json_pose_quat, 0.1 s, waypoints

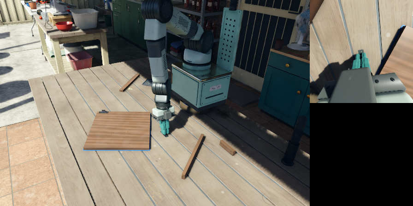R 302 142 20, 0 17 -98, 100 0 0, 7. Camera 830 963 729, -43 -75 -49, -87 50 0
{"arm": {"position": [0.302, 0.142, 0.020], "rotation": [0.061, -0.706, -0.703, -0.062], "gripper": 0.007}}

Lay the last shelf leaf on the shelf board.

{"arm": {"position": [0.302, 0.142, 0.024], "rotation": [0.061, -0.705, -0.703, -0.062], "gripper": 0.000}}
